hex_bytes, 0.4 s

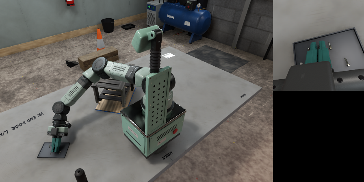R -452 863 604, -7 63 -77, -100 0 10, 6. Camera 1644, -1 61 79, 100 2 0

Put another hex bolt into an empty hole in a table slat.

9227A55E67F078381BFFE
